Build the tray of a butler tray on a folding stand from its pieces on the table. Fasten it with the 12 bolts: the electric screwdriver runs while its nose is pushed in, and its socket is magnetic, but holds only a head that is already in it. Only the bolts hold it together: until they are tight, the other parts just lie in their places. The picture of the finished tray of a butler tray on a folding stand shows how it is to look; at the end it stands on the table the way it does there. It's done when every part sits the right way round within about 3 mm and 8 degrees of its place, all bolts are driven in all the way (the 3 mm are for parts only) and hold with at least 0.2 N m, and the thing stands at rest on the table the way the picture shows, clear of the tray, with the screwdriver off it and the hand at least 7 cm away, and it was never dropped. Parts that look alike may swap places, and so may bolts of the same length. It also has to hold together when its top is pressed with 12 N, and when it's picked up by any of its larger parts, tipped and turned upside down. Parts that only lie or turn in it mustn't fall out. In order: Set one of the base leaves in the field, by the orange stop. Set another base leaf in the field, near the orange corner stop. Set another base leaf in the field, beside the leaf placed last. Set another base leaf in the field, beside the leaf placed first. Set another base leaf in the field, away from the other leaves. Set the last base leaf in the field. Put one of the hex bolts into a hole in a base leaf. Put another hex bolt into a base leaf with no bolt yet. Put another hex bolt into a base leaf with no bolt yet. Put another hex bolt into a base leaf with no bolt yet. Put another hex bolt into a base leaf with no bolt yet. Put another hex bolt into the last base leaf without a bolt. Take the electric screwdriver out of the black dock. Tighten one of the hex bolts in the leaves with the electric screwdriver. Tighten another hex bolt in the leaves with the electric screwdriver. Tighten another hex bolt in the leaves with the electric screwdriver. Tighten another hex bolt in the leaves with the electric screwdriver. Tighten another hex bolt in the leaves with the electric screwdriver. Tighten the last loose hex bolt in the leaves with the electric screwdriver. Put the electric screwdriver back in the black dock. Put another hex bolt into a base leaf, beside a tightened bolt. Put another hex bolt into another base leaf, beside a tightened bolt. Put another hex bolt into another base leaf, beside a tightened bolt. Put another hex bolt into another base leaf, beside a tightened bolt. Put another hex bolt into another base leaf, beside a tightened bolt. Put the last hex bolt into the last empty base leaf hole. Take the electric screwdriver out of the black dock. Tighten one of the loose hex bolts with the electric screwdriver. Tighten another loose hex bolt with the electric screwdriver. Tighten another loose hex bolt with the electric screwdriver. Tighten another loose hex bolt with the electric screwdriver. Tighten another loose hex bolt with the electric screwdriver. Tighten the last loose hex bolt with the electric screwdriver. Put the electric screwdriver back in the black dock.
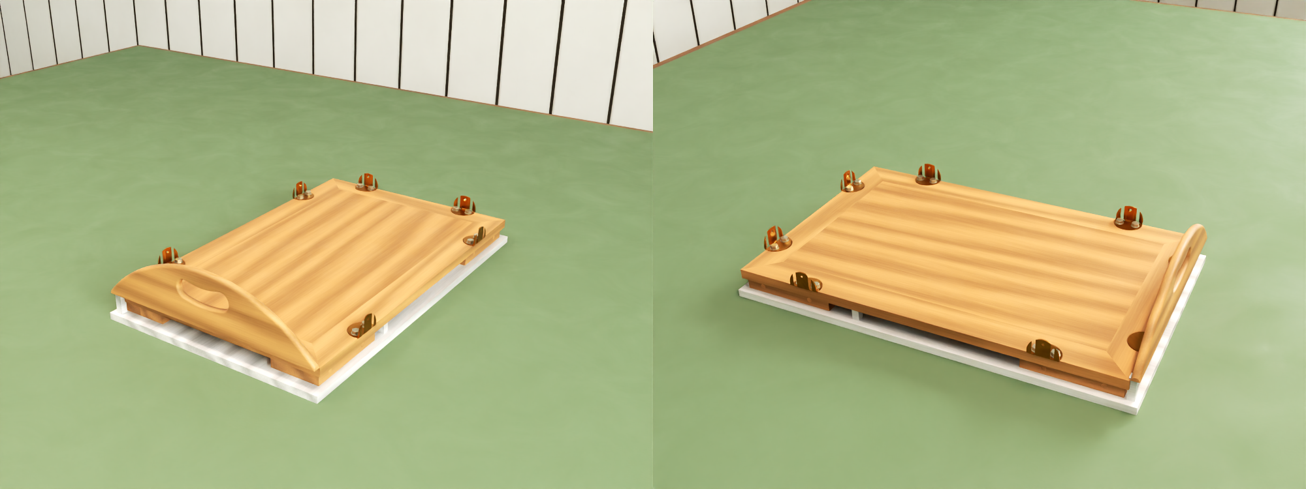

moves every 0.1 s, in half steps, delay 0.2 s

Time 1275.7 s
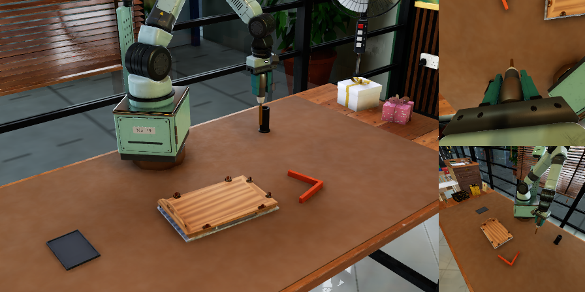C527 R534658664500600501417500445038e475549690

R512490607500504500500
R518488606
R525490606500502500500
R534494608
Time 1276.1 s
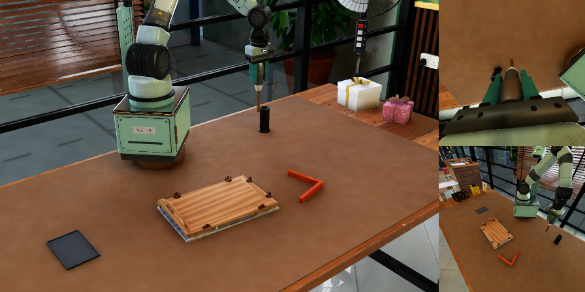C527 R535656690500600500415500447038e467553702

R537510600500502500500
R530540575
R520568548
R513582524
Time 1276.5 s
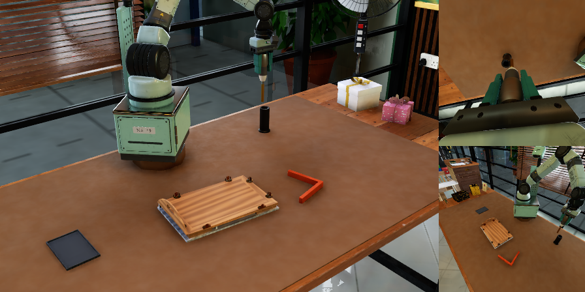C527 R540655709499600500414499448038e468559710

R505576506
R502556497
R500536497
R500522497
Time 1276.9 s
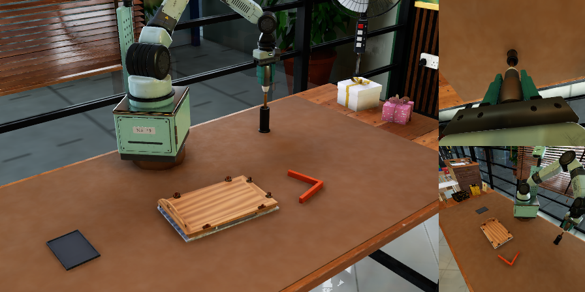C527 R543671716499600500414499448038e474569717

R498514499
hold
R500500500
hold
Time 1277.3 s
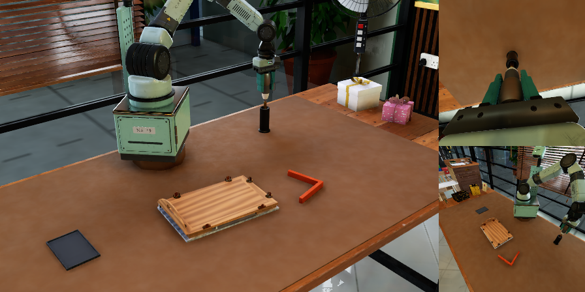C527 R543677715500600500414500449038e476572718

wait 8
R500504500
R500510500
R498520499
R497526500
